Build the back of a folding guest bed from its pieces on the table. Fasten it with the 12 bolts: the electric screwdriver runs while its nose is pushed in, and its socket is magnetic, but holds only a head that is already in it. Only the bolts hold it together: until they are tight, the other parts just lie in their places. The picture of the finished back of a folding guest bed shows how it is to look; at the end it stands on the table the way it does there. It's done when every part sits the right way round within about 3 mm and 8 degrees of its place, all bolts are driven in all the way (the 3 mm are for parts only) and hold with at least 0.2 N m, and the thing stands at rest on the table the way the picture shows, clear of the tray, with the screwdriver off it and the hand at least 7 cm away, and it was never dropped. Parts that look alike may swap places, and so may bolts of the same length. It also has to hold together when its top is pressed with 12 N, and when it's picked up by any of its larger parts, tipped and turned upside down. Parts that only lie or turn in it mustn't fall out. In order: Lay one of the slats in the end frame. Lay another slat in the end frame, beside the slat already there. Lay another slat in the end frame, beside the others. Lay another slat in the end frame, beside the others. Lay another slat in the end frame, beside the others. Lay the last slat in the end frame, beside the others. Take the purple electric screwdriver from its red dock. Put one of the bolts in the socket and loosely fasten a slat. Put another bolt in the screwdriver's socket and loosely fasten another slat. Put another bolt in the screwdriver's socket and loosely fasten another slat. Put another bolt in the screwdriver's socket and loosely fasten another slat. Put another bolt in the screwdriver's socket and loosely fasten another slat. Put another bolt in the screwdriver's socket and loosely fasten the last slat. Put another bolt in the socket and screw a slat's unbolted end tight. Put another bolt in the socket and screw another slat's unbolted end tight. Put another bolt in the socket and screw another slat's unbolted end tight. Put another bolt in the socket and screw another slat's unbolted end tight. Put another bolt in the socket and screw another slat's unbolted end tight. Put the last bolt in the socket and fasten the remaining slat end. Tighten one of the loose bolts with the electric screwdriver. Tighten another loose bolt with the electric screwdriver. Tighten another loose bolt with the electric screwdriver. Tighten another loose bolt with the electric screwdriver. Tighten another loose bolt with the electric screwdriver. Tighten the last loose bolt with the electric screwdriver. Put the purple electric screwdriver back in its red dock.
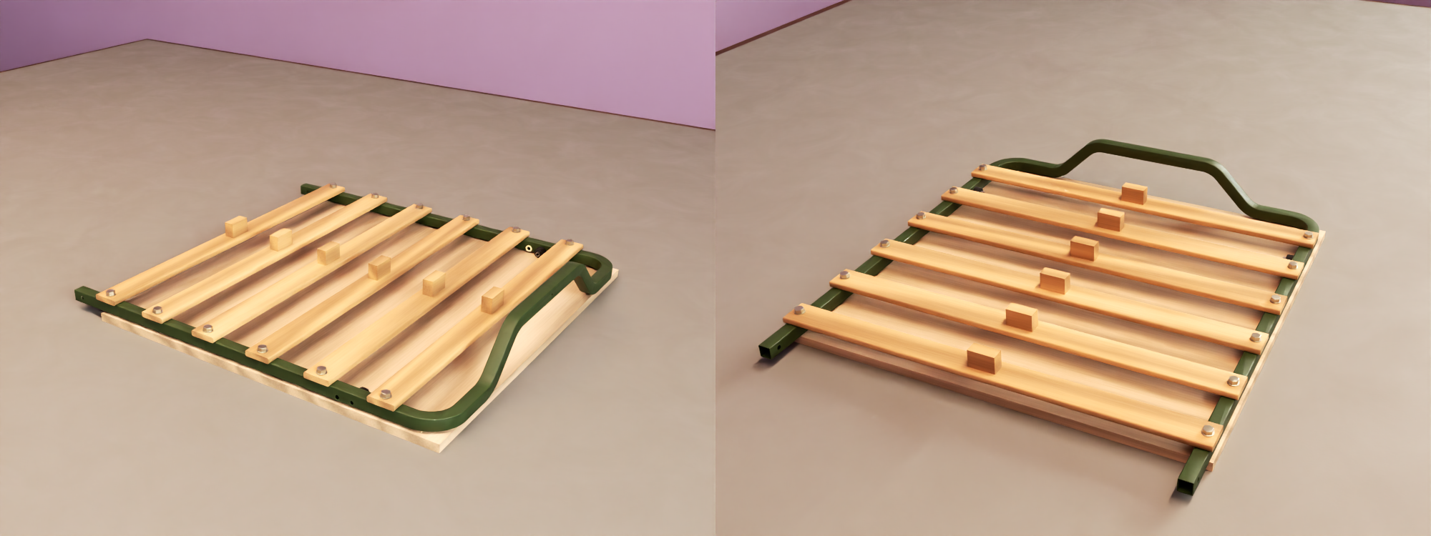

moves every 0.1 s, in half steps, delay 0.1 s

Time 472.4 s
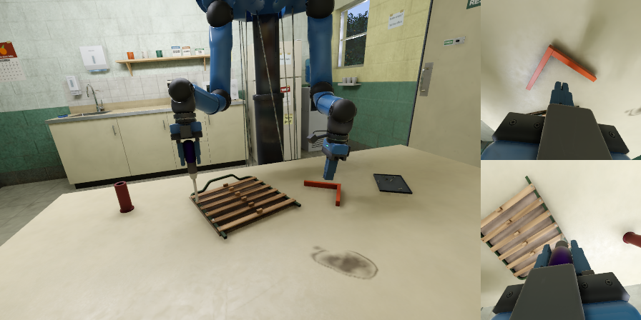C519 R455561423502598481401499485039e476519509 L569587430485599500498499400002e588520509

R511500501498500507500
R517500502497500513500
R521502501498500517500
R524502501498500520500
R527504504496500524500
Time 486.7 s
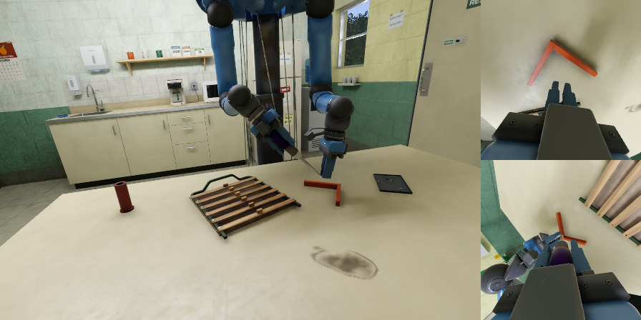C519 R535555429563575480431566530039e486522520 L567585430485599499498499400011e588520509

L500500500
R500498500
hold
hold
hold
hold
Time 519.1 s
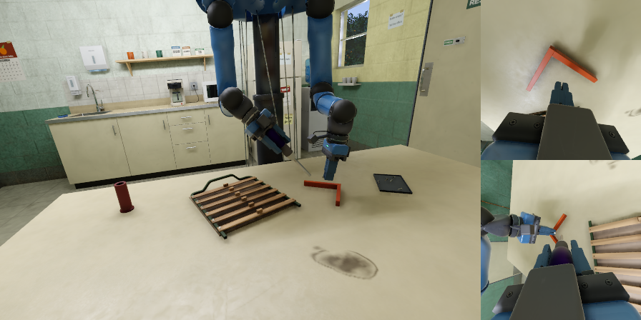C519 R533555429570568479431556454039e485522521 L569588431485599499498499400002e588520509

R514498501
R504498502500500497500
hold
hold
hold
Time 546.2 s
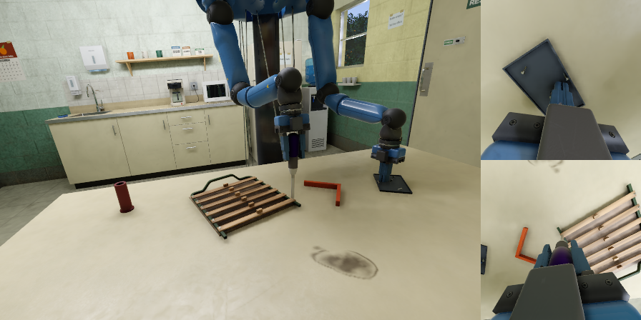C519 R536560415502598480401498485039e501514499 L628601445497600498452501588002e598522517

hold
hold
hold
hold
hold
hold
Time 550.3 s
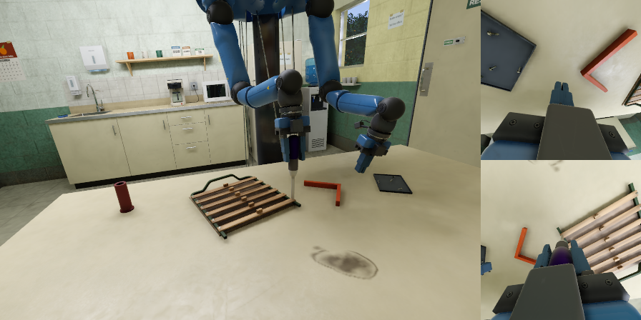C519 R536562415501598482401499485039e501513497 L600586440475595519404478485002e597519505

L470498491510464502500
L470500491511466504500
L470500491511466504500
L470500491513464503500
L471502490513464503500
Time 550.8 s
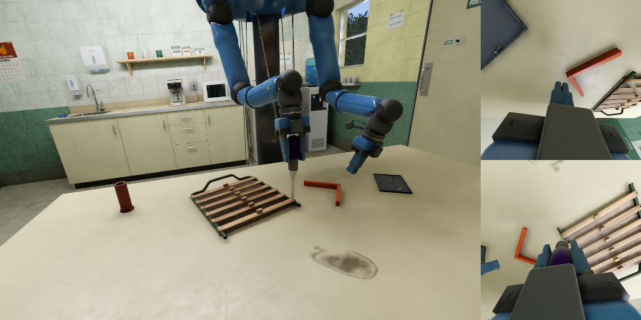C519 R536562415501598481401499485039e501513498 L592586438466592518415478452002e597519504

L471502490510464502500
L470502491510464502500
L470504491510464502500
L470504491511466504500
L471504490511466504500
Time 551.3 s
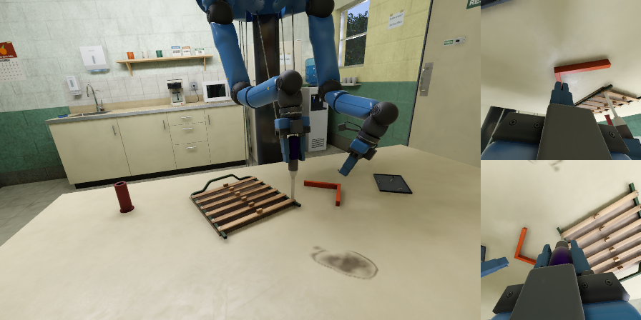C519 R536562415501598481401499485039e501513498 L583586435458589514438483423002e596519504

L473504489511464501500
L470504489511464501500
L471504490511464504500
L471504490511464504500
L472504492510466502500
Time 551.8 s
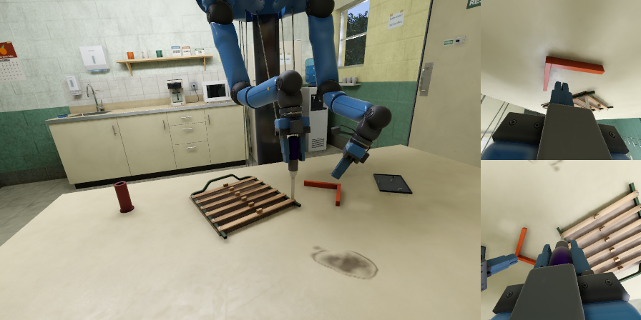C519 R536562415502598481401499485039e501513498 L575587433451587508468491406002e595519505

L474502490510468502500
L477502491507472502500
L482502494507478502500
L489502496504486502500
L495502497
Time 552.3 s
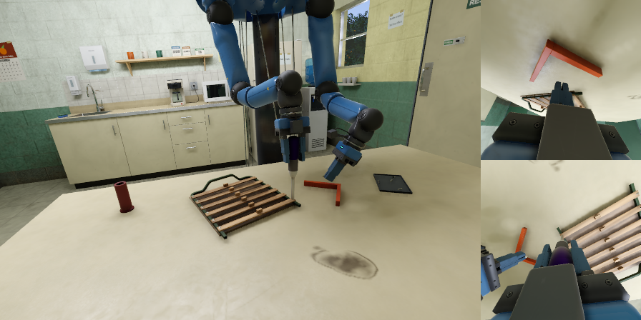C519 R536562415502598481401499484039e501514498 L569588431448585501496499400002e593520507

hold
R500502500
R500498500
R500498500
R500498500
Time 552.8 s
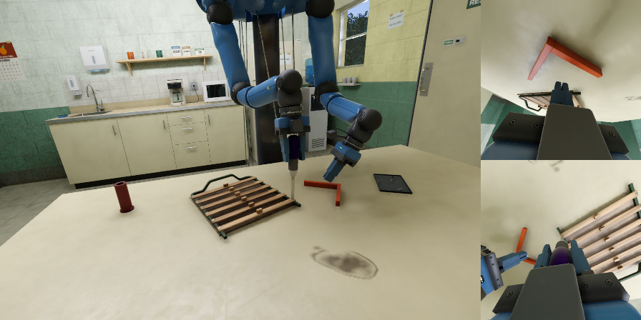C519 R536562415501598481401499484039e501514498 L568588430447585500498499400002e593520507

hold
hold
hold
hold
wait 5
R494500499500500497500
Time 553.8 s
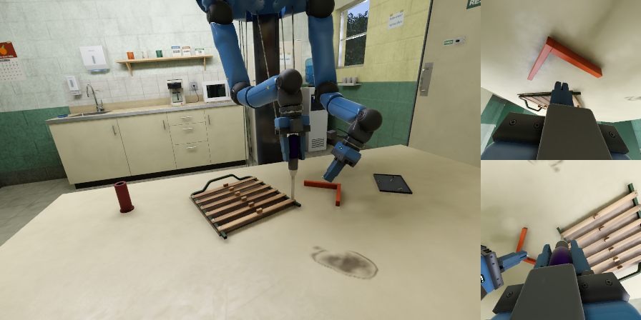C519 R536562415501598481401499485039e501514498 L568588430447585500498499400002e593520507

R489500499501500492500
R482500500501500486500
R476502499502500480500
R473502499502500477500
R470504499502500475500
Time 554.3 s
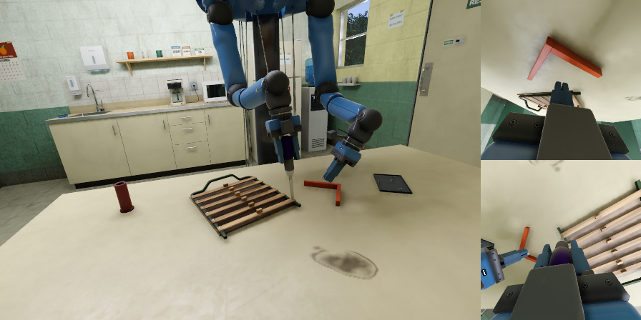C519 R532562414515597483402512484039e497515499 L568588430447585500498499400002e593520507

R467506498502500475500
R467508498503500472500
R467510498504500473500
R473510499502500477500
R484506500503500487500
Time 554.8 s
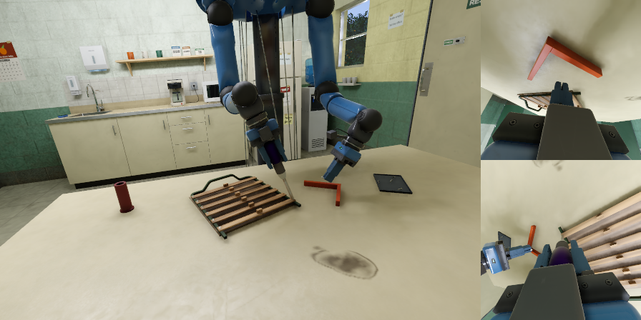C519 R523564413540591485409538485039e489517501 L568588430447585500498499400002e593520507

R493500501
R498496501
R497492500
R494486499
R492482496
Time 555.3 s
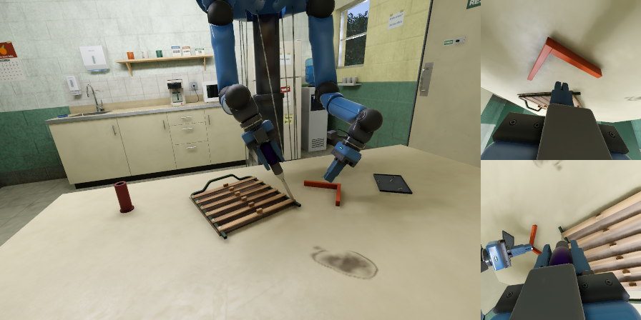C519 R521563413542590486410541486039e487517501 L568588430447585500498499400002e593520507

R491480495
R491478492499500498500
R495484494
hold
hold
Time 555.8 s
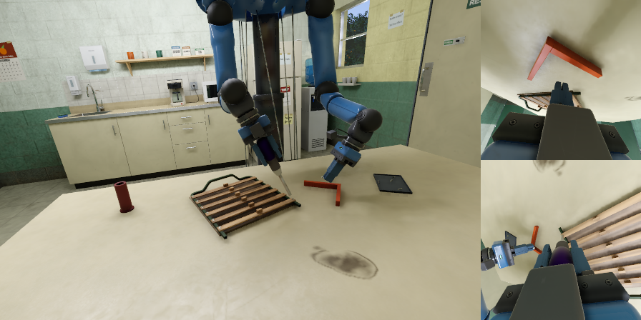C519 R519559411543589486410541485039e487516499 L568588430447585500498499400002e593520507

hold
hold
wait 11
R505496506497498497500
R514494514494494492500
R526492525490490485500
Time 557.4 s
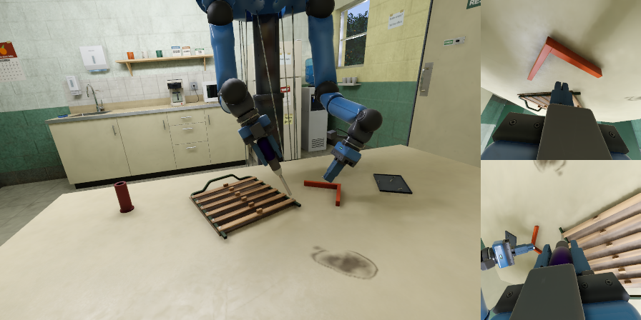C519 R520559412544589486410542485039e487516500 L568588430447585500498499400002e593520507

R534490535485486479500
R539486541482482476500
R544484544481480474500
R543486542481482474500
R540488539482484476500
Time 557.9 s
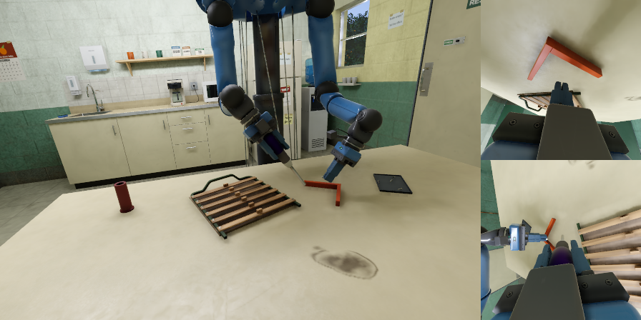C519 R529557421562576482423555466039e486520512 L568588430447585500498499400002e593520507

R532488533486486480500
R522492523491490486500
R513494513494494492500
hold
R501498502
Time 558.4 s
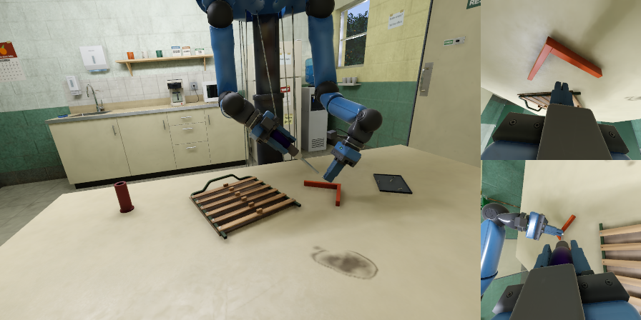C519 R537555429576563482437561452039e485522520 L568588430447585500498499400002e593520507

hold
hold
hold
hold
R498498501
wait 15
L500496503
L498494504
L495492504
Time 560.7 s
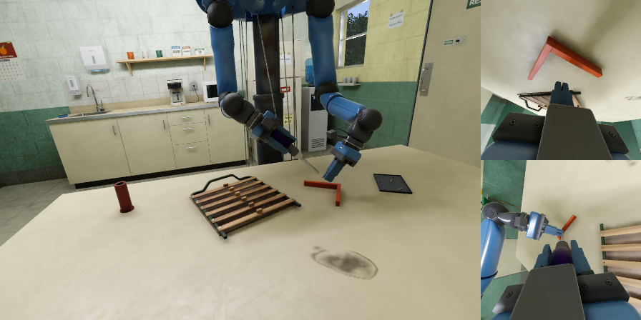C519 R537555429576563482437561452039e485522520 L568588430447585500498499400002e593520507

L491488502
L490490500
L493494501
L497492500
L497492500
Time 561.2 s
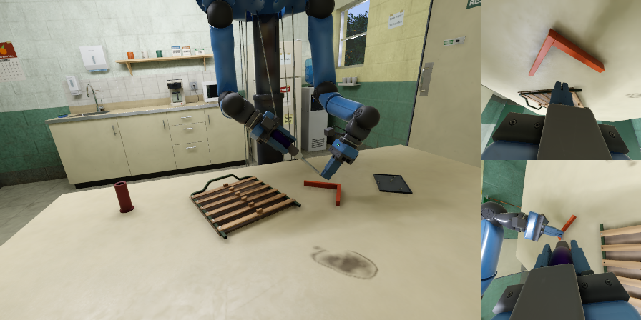C519 R537555429576563482437561452039e485522520 L566586431447585500498499400002e593520508

L498494501
L498496501
L498498501
L497498503
L497498503
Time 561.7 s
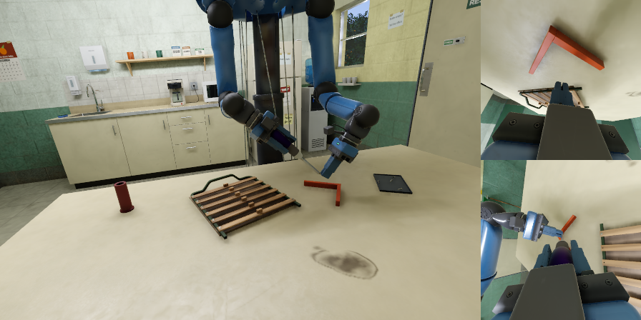C519 R537555429576563482437561452039e485522520 L566585431447585500498499400002e593520509

L497500503
hold
L501496502
L500496500
L499498498
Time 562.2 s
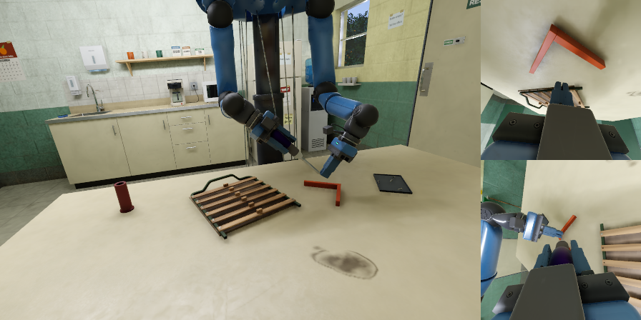C519 R537555429576563482438561451039e485522520 L565584431447585500498499400002e592520509

hold
L497500500
L498498501
hold
L501498502
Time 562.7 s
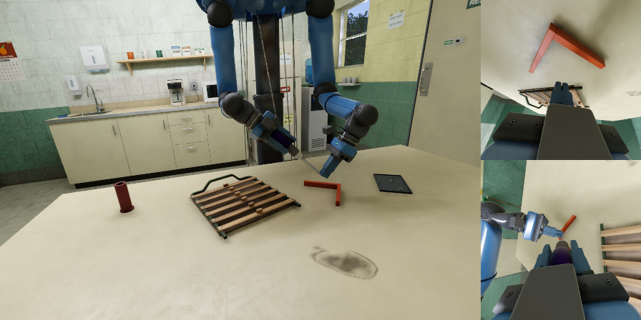C519 R537555429576563482438561452039e485522520 L565584431447585500498499400002e592520509

hold
R500498500506506501500 L500498500
R500500500517516499500
R497500500524524498500
R498500501527528498500
R498500501527528498500
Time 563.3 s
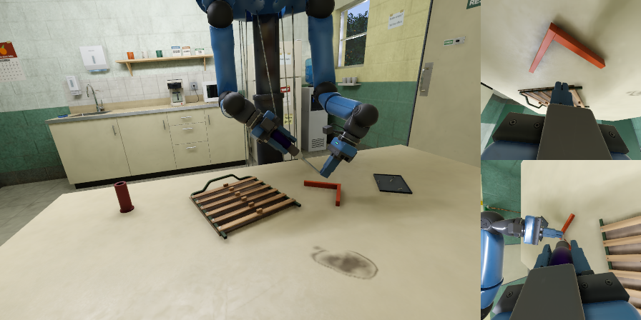C519 R537555429574564481433566466039e485522520 L565584431447585500498499400001e592520509

R497500500527526498500 L498500501
R497500500527526498500
R497500500527528498500
R498500501527528498500
R498500501527526498500
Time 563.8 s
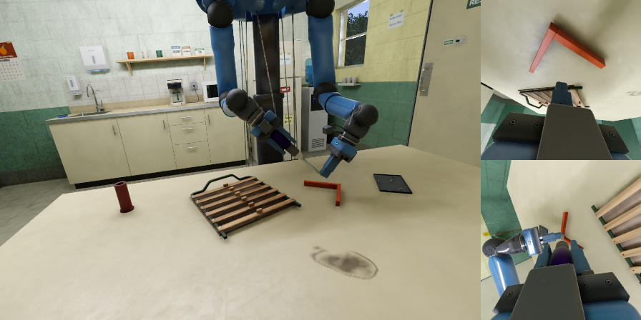C519 R536556429569570479429571503039e485522521 L565584431447585500498499400000e592520509

R498500501526526497500
R498500501526528497500
R498500501527528498500 L500498500
R498500501527526498500
R498498501514514499500
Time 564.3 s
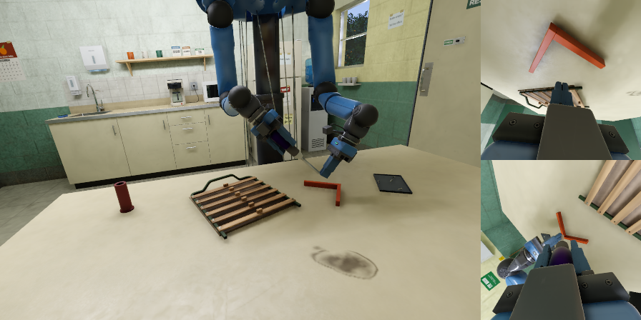C519 R536556429564575480435565539039e486522520 L565584431447585500498499400001e592520509

R501498502492492499500 L498498501
R501496502480480501500
R501496502482482500500
R502498499487488500500
L500502500
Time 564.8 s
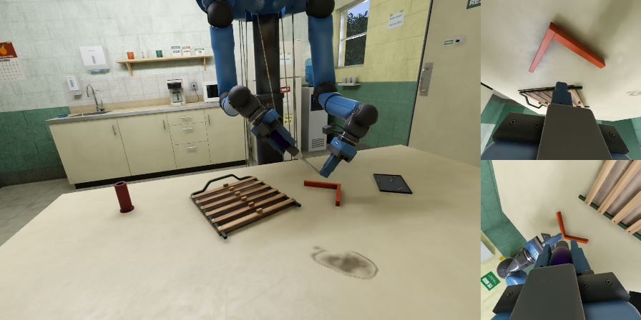C519 R536556429564574480434567533039e486522520 L565584431447585500498499400000e592520509

hold
R500498500500500500500 L500498500
hold
hold
hold
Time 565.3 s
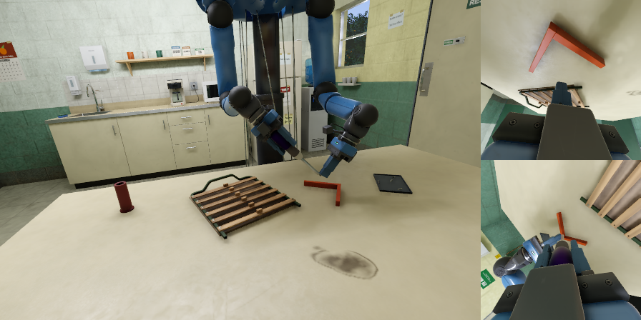C519 R536556429564574480432567530039e486522520 L565584431447585500498499400000e592520509

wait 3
L501498502500500500514
L501498502500500500511
hold
hold
L500500500
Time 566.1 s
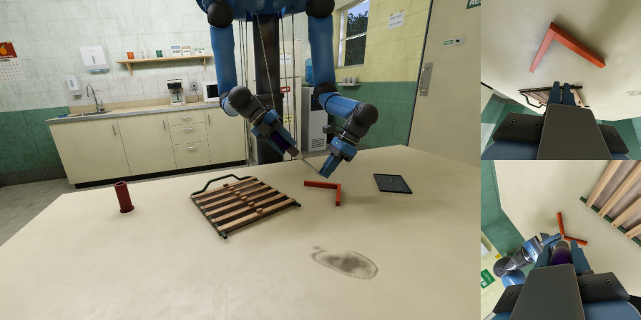C519 R536556429564574480432567530039e486522520 L565584431447585500498499400014e592520509

L503504500
R498496501 L508510501
R491490502 L511512501
R486484501 L510510500
R488486502 L507504499
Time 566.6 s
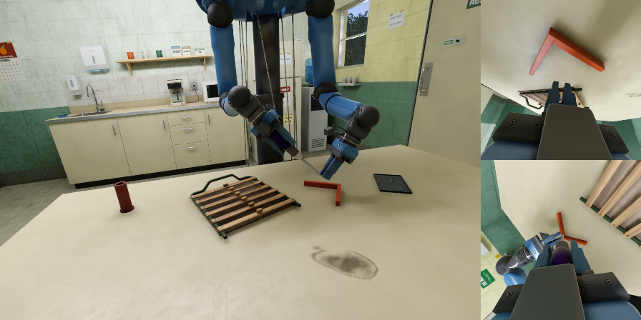C519 R535556429564574480432567530039e486522520 L566586431447585500498499400011e593520508

hold
L500500500
hold
hold
hold
hold
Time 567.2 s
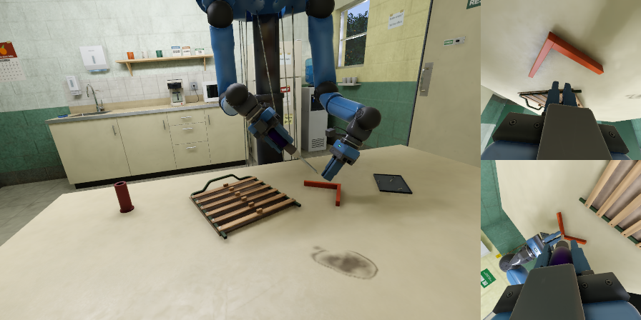C519 R534554429564574480432567530039e486522520 L567587430447585500498499400011e593520508

hold
hold
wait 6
L501498502500502500500
R499498498499496506500 L507498502497508500500
R499498498497492513500 L515498503496516498500
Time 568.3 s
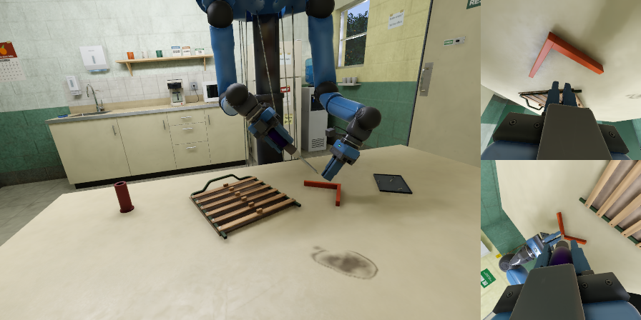C519 R534554429564575480432566530039e486522520 L567586431447585501496499400011e593520508

R497500497495488519500 L522498505492524496500
R497500497495484525500 L529498507490528498500
R499498496496484529500 L530496509490532498500
R498498494494484531500 L532494507489534496503
R495498494494482531500 L532494507489534496500
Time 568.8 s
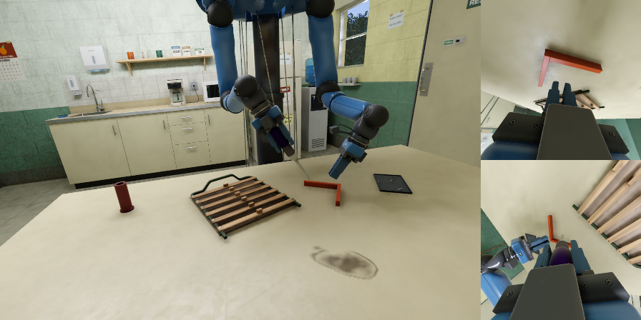C519 R533555428547586484415550517039e488521515 L574586432451587507471491405011e594520506

R495498494494482528500 L533496509491534495500
R495498494494482528500 L535496508491534495500
R495498494494482531500 L534494506489534496496
R495498494494482531500 L534496506489534496500
R496498493494484528500 L532498507489534496500
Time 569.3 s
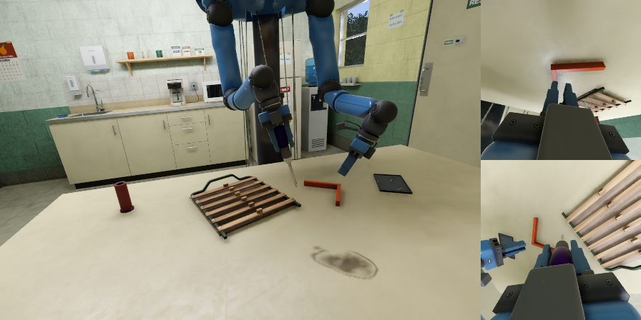C519 R532555426523596484403523499039e492519509 L584585434458590513442484420014e596519504

R498498494496484527500 L532496507489534496505
R497498497496486524500 L532496507491536495500
R497496497496490517500 L531498506491534495500
R496496498499494511500 L531500506489534496500
R499498498499496506500 L532502505489534496500
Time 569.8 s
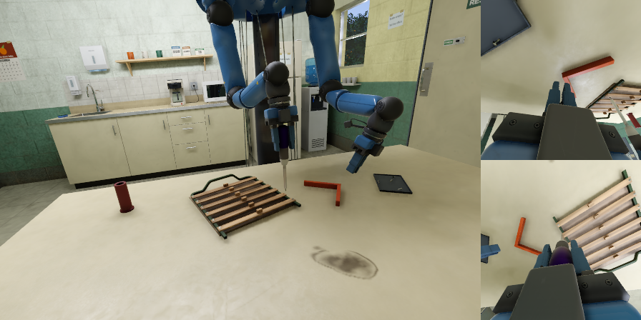C519 R531555424505598482401502486039e496518506 L593584436467593516419480446009e597519504

R501498502 L534502503489534496500
L532504505490534498500
L534504506491534495500
L534506506491534495500
L532506505489534496500
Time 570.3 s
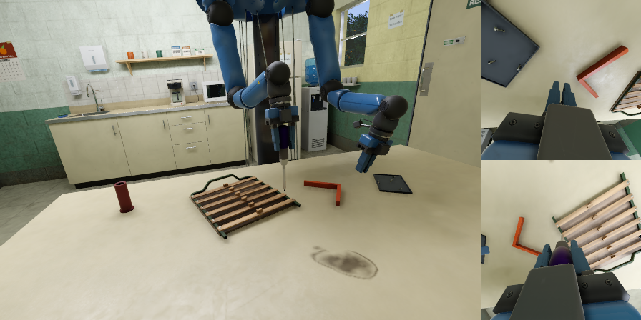C519 R531555424504598482401501484039e497518506 L602585437476596516405480477009e598519504

L532508505489534496500
L534508503489534496500
L534508503489534496500
L534510503489534496500
L532512505489534496500
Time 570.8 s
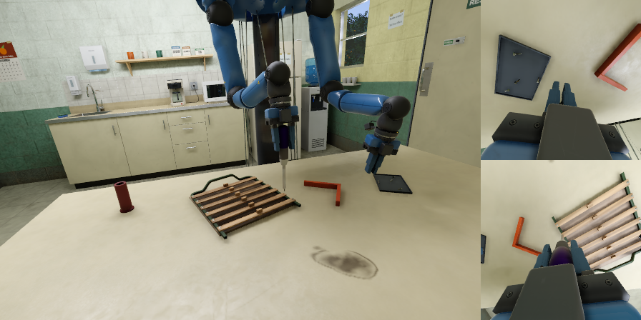C519 R531555424504598482401501484039e497518506 L611588438484598513402483512009e599519506

L532512505489534496500
L532512505489534496500
L532512505489534496500
L531512503489534496500
L531512503489534496500
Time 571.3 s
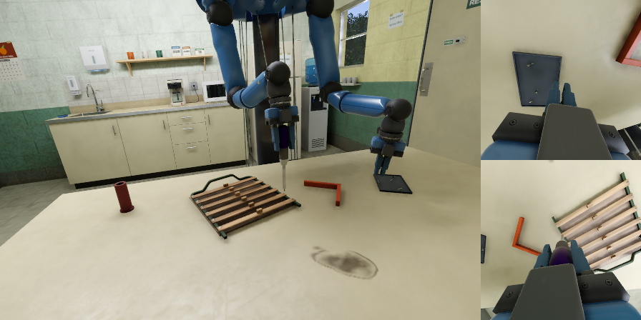C519 R531555424504598482401501484039e497518506 L620591440491599507411489544009e599520509

L532512505491532495500
L532512505491532495500
L528508503489532496500
L524506504490528498500
L517504502493520498500
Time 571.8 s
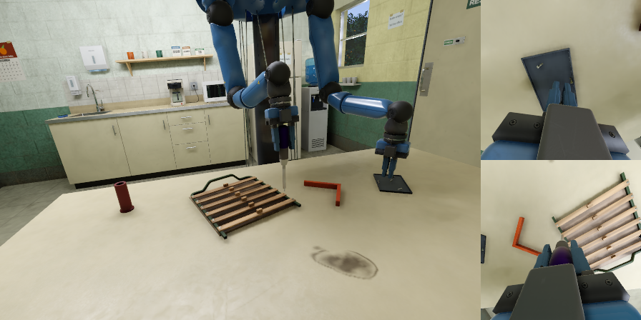C519 R531555424504598482401501484039e497518506 L629594440496600499429498570009e600521513

L511504501496512498500
L506502501
L501500502499502498500
hold
L498498501500500500500
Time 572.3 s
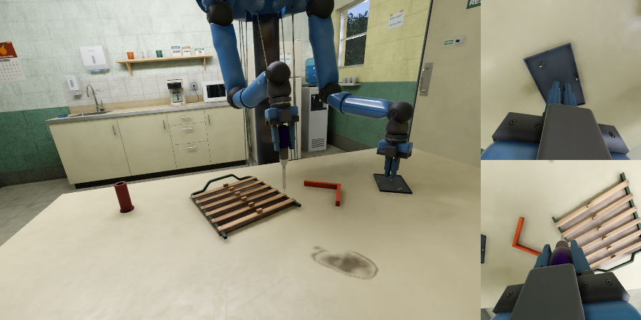C519 R531555424504598482401501484039e497518506 L631595441498600497435501576009e600521514

hold
hold
hold
hold
hold
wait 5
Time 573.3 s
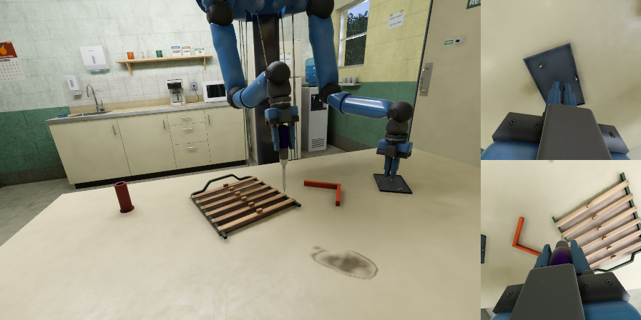C519 R531555424504598482401501484039e497518506 L631595441497600497435501576009e600521514

hold
hold
hold
hold
hold
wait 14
